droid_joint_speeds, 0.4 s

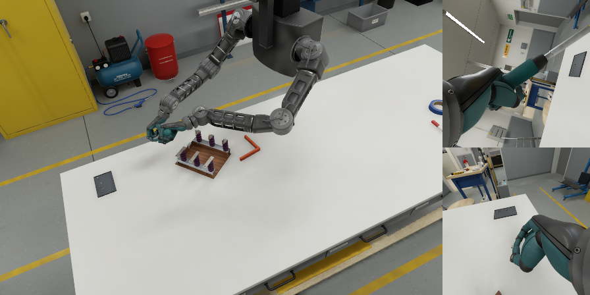R joints 30 20 -30 75 17 -51 78, 701 -177 127, 29 56 -78, 79 -60 -14, 0, tips 19 39 106, 20 50 108, 7 44 66, -10 42 59. L joints 57 20 -69 80 -16 -46 36, 751 48 307, 77 29 -58, -60 63 -49, 0, tips 36 -63 103, 19 -35 71, 6 -34 70, -9 -31 64. Torso joints 428. Base. Camera 1082 1091 1340, -36 -60 -71, -80 59 -8

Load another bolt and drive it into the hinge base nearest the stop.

[0.05, 0.13, -0.03, -0.15, 0.78, 0.31, -0.66, 1.00, 0.000, 0.000, 0.000, 0.000, 0.000, 0.000, 0.000, 0.000, 0.000, 0.000, 0.000, 0.000, 0.00, -0.32, -0.01, -0.63, -0.24, 0.27, 0.29, 1.00, 0.000, 0.000, 0.000, 0.000, 0.000, 0.000, 0.000, 0.000, 0.000, 0.000, 0.000, 0.000, 0.001, 0.000, 0.000, 0.000]
